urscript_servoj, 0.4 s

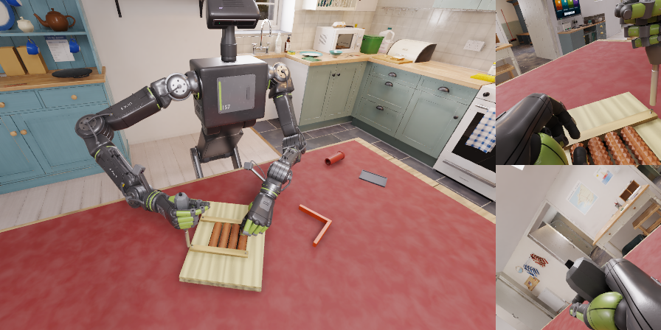R joints 21 73 -48 100 41 31 113, 495 -266 221, 26 96 6, 96 -26 9, 0, tips 15 50 123, 16 60 124, 6 43 78, -10 38 74, -22 36 71. L joints 39 1 -48 78 40 -49 22, 514 -164 79, -8 -51 -86, -84 50 -21, 3, tips 17 -34 107, 18 -60 108, 7 -43 75, -10 -40 66, -21 -39 59. Torso joints 403. Base. Camera 947 -368 681, -72 37 -58, 43 90 3
servoj([0.3634, 1.2670, -0.8419, 1.7404, 0.7108, 0.5435, 1.9659]) # right
rq_move(255) # right
set_thumb([0.015, 0.050, 0.123]) # right
set_index([0.016, 0.060, 0.124]) # right
set_middle([0.006, 0.043, 0.078]) # right
set_ring([-0.010, 0.038, 0.074]) # right
set_little([-0.022, 0.036, 0.071]) # right
servoj([0.6789, 0.0138, -0.8364, 1.3648, 0.6988, -0.8498, 0.3800]) # left
rq_move(248) # left
set_thumb([0.017, -0.034, 0.107]) # left
set_index([0.018, -0.060, 0.108]) # left
set_middle([0.007, -0.043, 0.075]) # left
set_ring([-0.010, -0.040, 0.066]) # left
set_little([-0.021, -0.039, 0.059]) # left
set_torso([0.403])
set_base([0.000, 0.000, 0.0000])

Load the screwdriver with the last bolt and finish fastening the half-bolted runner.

servoj([0.3665, 1.2738, -0.8459, 1.7459, 0.6983, 0.5357, 1.9607]) # right
rq_move(254) # right
set_thumb([0.017, 0.066, 0.117]) # right
set_index([0.018, 0.048, 0.119]) # right
set_middle([0.006, 0.042, 0.073]) # right
set_ring([-0.010, 0.040, 0.066]) # right
set_little([-0.021, 0.039, 0.060]) # right
servoj([0.6777, 0.0156, -0.8358, 1.3669, 0.6998, -0.8498, 0.3795]) # left
rq_move(247) # left
set_thumb([0.018, -0.033, 0.107]) # left
set_base([0.000, 0.000, 0.0004])
